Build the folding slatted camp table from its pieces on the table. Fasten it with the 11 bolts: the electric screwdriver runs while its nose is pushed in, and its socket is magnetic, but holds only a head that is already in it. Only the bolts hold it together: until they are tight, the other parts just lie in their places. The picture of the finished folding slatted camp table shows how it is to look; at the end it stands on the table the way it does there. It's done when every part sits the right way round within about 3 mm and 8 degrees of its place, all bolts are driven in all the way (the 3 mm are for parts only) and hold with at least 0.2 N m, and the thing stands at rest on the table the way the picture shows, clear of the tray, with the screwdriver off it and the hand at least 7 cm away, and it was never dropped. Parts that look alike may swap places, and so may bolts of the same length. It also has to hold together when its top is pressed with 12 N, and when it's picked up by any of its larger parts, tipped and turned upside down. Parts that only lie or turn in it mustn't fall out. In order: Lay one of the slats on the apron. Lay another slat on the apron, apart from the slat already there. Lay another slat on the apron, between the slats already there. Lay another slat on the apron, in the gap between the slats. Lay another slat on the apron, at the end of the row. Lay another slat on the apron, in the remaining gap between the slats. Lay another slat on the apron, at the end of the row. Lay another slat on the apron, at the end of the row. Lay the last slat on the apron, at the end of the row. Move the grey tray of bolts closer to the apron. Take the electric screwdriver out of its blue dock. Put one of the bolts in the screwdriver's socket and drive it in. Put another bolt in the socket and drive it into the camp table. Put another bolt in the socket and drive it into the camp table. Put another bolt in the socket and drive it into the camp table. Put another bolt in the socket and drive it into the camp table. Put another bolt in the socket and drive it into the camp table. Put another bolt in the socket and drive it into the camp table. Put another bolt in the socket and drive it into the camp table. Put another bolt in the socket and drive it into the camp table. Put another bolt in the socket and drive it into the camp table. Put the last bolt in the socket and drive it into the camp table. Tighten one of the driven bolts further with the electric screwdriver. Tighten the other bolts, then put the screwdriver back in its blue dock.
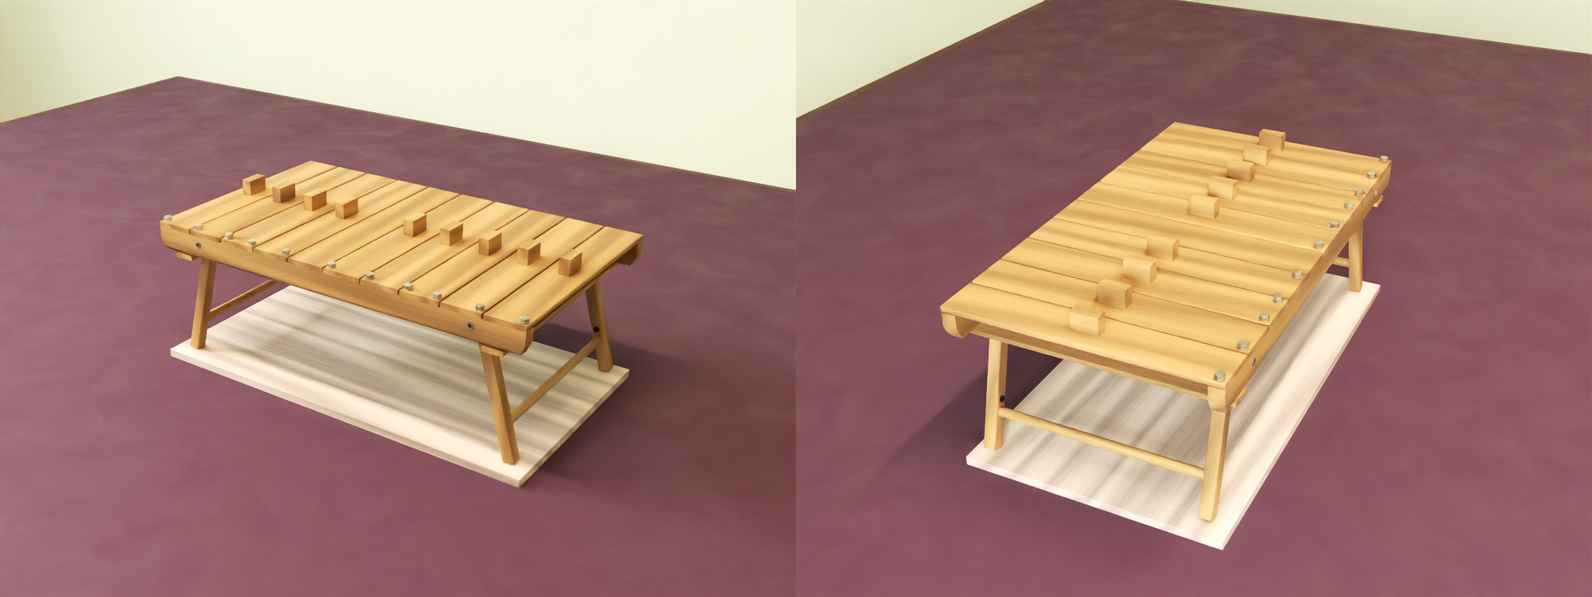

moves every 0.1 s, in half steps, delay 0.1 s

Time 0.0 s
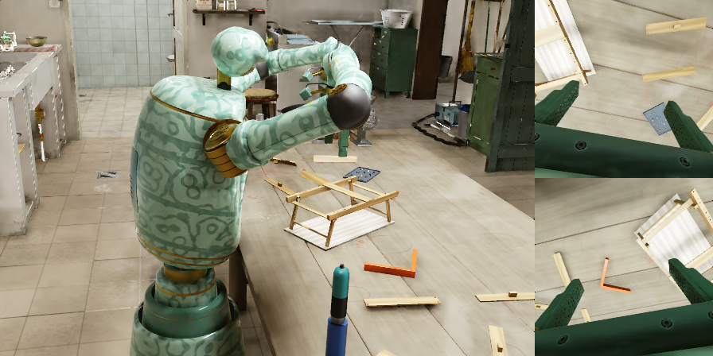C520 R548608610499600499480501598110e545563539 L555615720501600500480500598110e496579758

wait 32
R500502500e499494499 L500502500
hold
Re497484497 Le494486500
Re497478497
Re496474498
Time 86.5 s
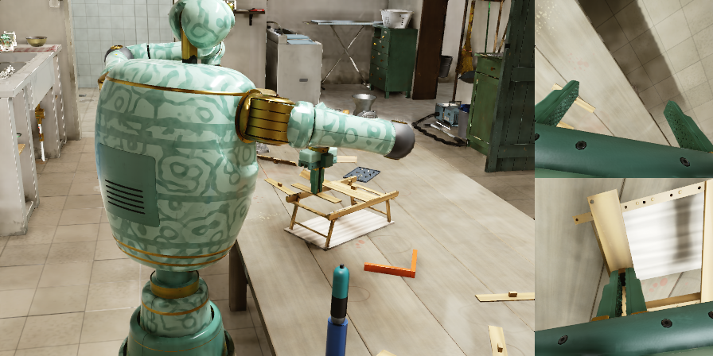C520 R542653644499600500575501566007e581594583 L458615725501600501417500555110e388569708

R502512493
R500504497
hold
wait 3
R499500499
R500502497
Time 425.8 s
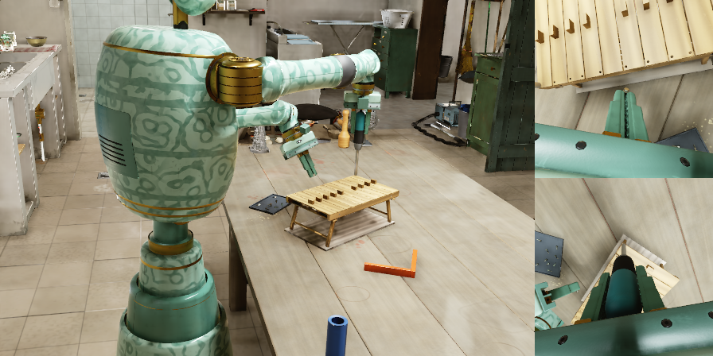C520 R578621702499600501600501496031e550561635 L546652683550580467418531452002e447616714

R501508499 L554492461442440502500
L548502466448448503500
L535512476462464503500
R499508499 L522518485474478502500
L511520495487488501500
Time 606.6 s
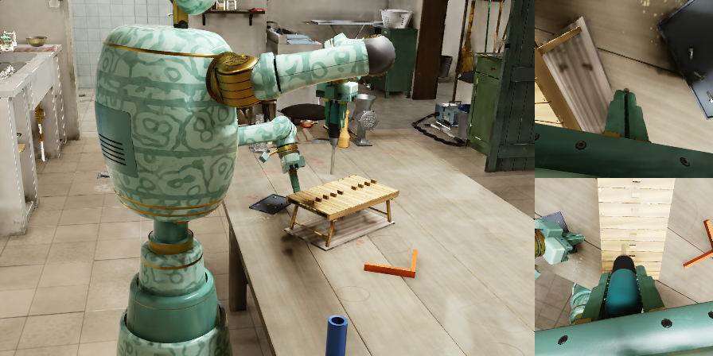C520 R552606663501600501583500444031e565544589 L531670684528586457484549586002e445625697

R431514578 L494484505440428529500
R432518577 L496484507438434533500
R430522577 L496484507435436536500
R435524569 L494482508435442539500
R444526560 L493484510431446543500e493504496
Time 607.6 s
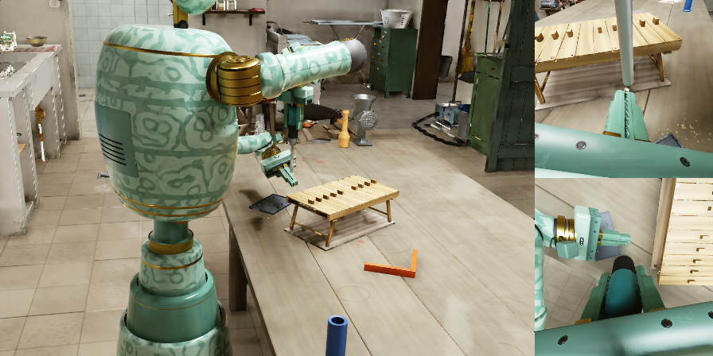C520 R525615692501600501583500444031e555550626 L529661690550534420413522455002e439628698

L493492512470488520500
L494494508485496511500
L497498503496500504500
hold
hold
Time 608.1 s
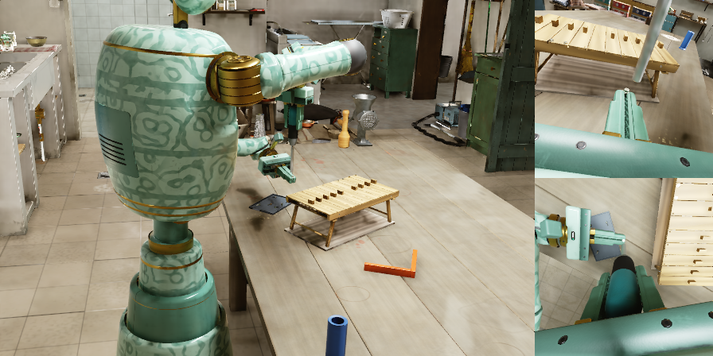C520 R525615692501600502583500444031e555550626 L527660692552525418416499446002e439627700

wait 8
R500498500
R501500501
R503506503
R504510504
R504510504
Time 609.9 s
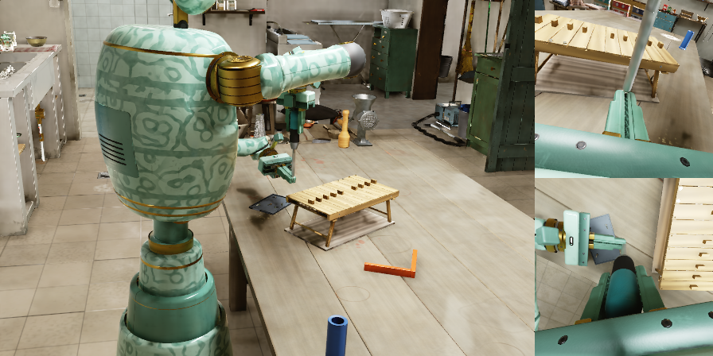C520 R527619693500600502583500444031e555552627 L527660692552525418416500446002e439627700

R501502499500456500500
R499502501500434500500
R496500501500420497500
R493500498501416499500
R496500496501416501500
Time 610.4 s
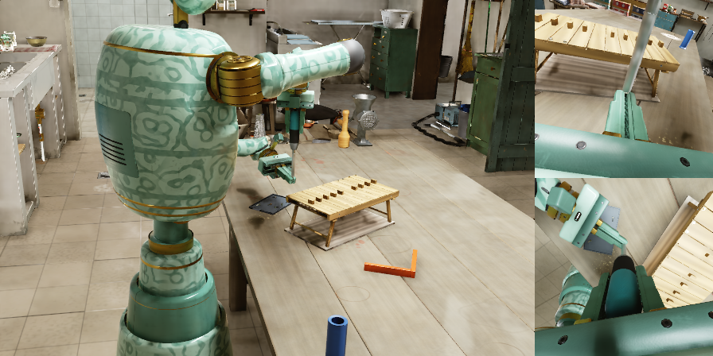C520 R526620694500600501600500495031e554550628 L527660692552525418416500446002e439627700

R499500493501416501500
R502502496500416500500
R503502497499416501500
R503502500499444501500
R501502501499492501500
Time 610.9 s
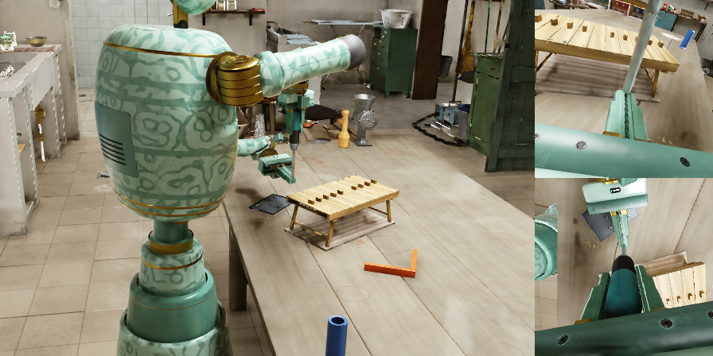C520 R526620693498600502575500566031e554548627 L527660692552526418416500446002e439627700

R499500501499536499500
R496500501499566499500
R496500498500582500500
R499502496500586500500
R500502497500586500500
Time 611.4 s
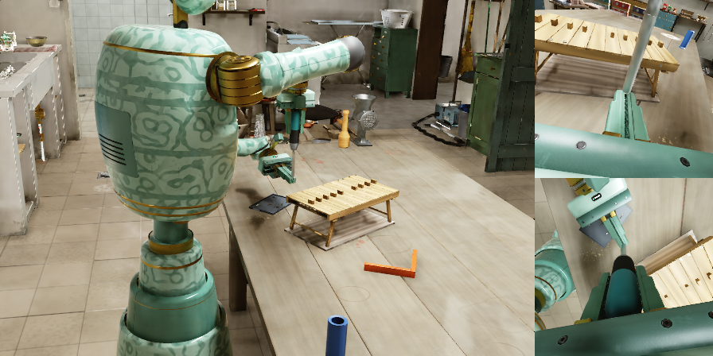C520 R526620693499600502598500518031e554549627 L527660692552525418416500446002e439627700

R501502499500586500500
R500500500500576500500
R499500499500562500500
R499502499499528499500
R499502499500484500500
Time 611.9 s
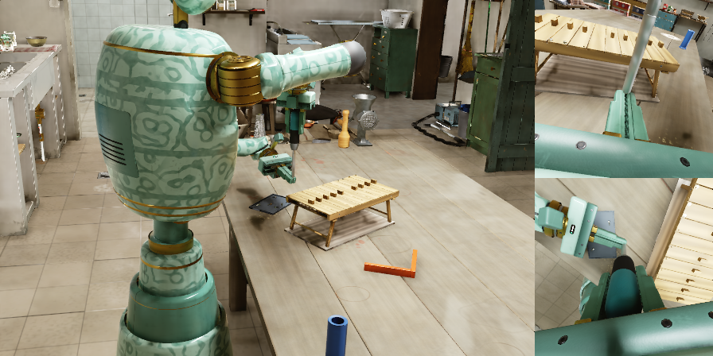C520 R526620693500600502592501461031e555551627 L527660692552526418416500446002e439627700

R500500500500468500500
R500500500500480500500
hold
hold
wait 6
R499500499500486500500
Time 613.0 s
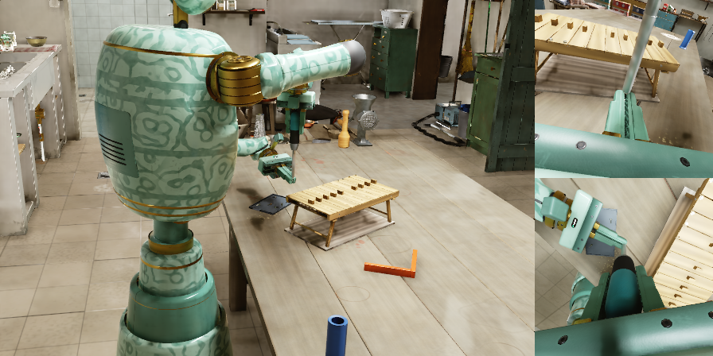C520 R526620693500600502597501475031e555551627 L527660692552526418416500446002e439627700

R499500499500460500500
R497500500500474500500
R497500500500528500500
R499502501500536500500
R500500500500492500500
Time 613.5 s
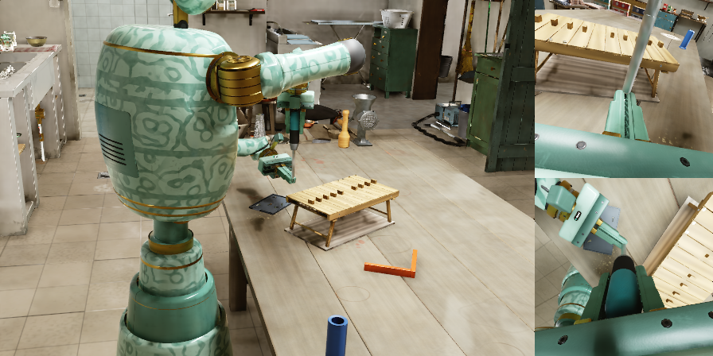C520 R526620693500600502598500482031e555550627 L527660692552525418416500446002e439627700

R500500500500476500500 L500496500
R499500499500506500500
R499500499500526500500
hold
hold
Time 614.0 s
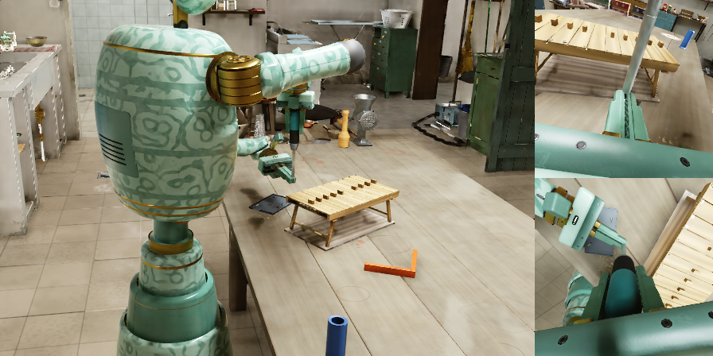C520 R526620693500600502597500478031e555550628 L527660692552526418416500446002e439627700

hold
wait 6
R499500499500510500500
R499494499500532500500
R499492499500540500500
R497496497500524500500
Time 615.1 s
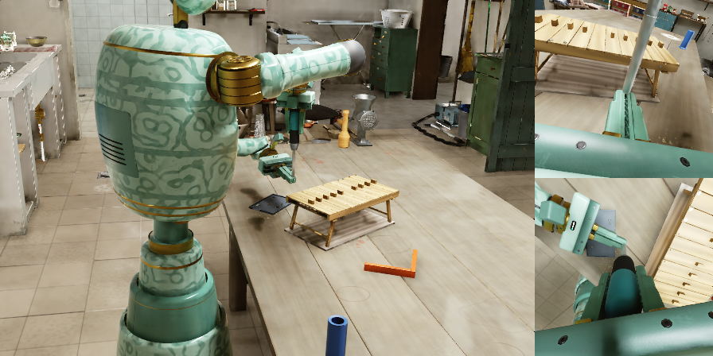C520 R526619693501600502594500466031e555551627 L528659692552525418416500446002e439627700

R499500496500494500500
R501500499499456501500
R503500500499428501500
R499500501499416499500
R497498503500416500500
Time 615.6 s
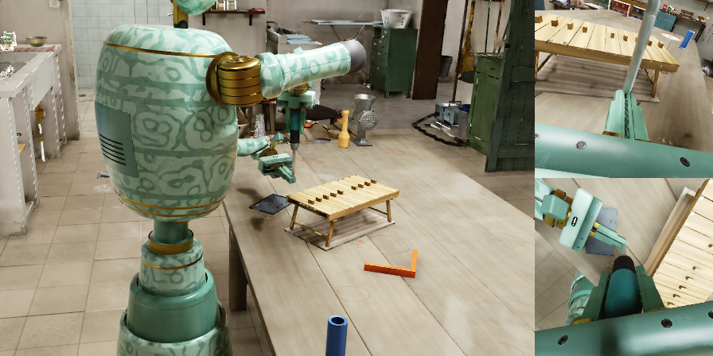C520 R527620693499600502599501484031e555550627 L527660692552525418416500446002e439627700

R494498500500418500500
R494500497500416500500
R496500496501416501500
R499500496500436503500
R502500496499482501500
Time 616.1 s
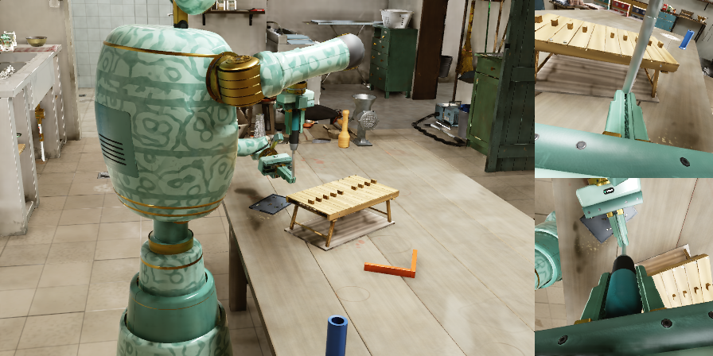C520 R526620693500600501581499559031e554547628 L527660692552525418416500446002e439627700

R501500499499528501500
R500500500499562501500
R500500500499578501500
R497500500500582500500
R497500497500584500500
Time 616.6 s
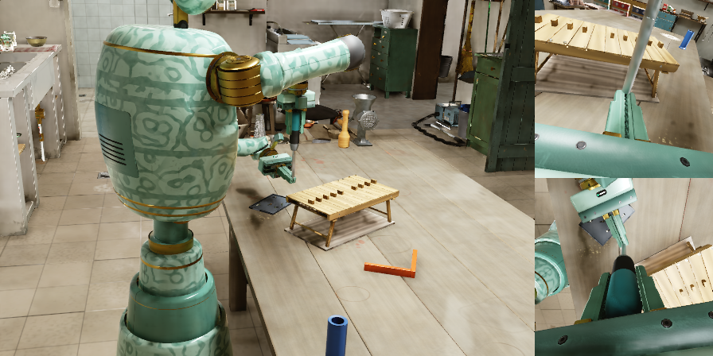C520 R526620693499600501594500535031e554548628 L527660692552525418416500446002e439627700

R497500497500584500500
R499498499499578501500
R497498500499564501500
R499498501500534500500
R499498499500492500500
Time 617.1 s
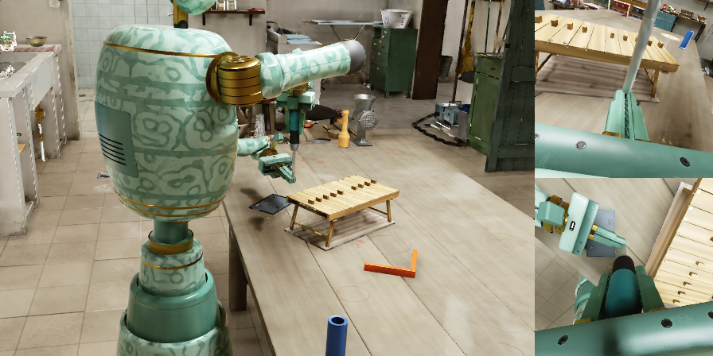C520 R526620693501600502592500462031e555551628 L527660692552525418416500446002e439627700

R499498499499468501500
R499498499499474501500
hold
hold
hold
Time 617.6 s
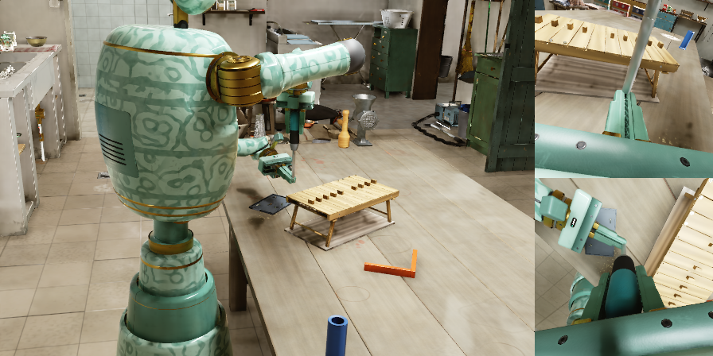C520 R526620693500600501597500476031e554550628 L527660692552525418416500446002e439627700

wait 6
R500498500
L500500500500498500515
L499500499500500500513
hold
L499498499500500500500
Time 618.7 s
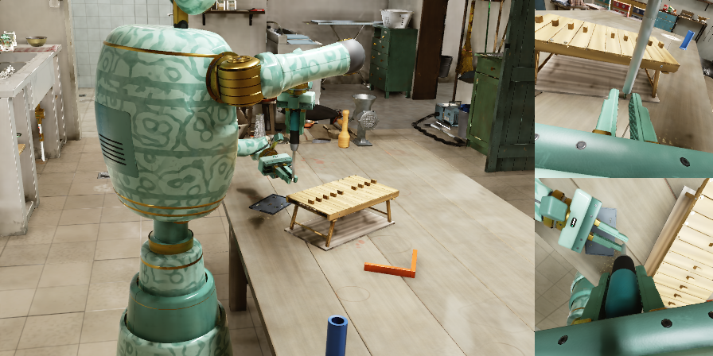C520 R526620693500600501597500476031e554550628 L527660692552525418416500446015e439627700

R500496500
R500492500
R499484499
R499478499
R499478499
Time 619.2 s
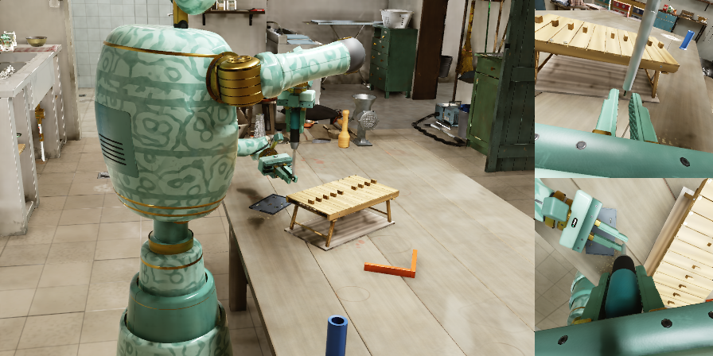C520 R527618693500600501597500476031e554550628 L527660692552525418416500446015e439628700

R499486499
hold
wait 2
R499496499
hold
hold
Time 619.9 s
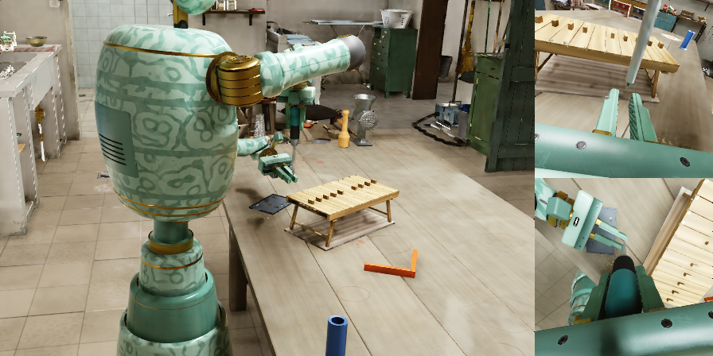C520 R526616693500600501597500476031e554548627 L527660692552525418416500446015e439628700

hold
hold
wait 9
R501496499 L499500501
R510490496501498499500 L496498504503502497500
R523486489501496499500 L493496507510504490500
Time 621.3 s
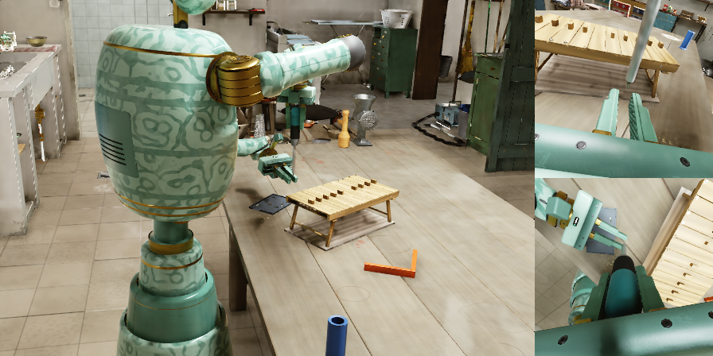C520 R527616693500600501597500476031e554548627 L527660692552525418416500446015e439628700

R545482480500492500500 L490498510523508478500
R563482474500488500500 L488502511536514466505
R577482469500484500500 L488504508550522454500e495506494
R583486466500482500500 L490506504558530445500
R580494466500482500500 L490506501560534441500
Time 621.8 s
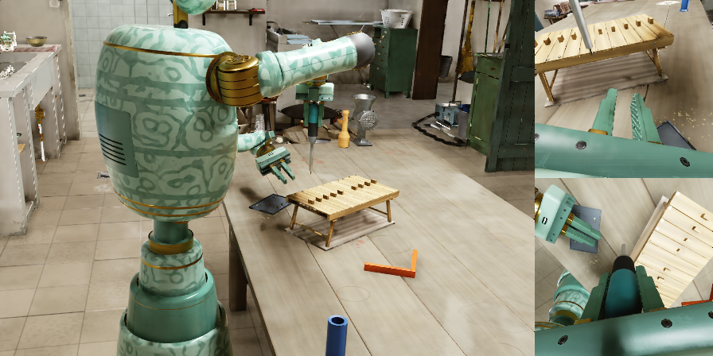C520 R542612687500600502599500486031e559545618 L524660695550536421415540464020e437628700

R569500471500486500500 L491506503561538443500
R546500482500492500500 L493506504561542445500
R527498488500494500500 L493506504561546445500e500504492
R511498495 L491506503558548445500
L490506501557552450500
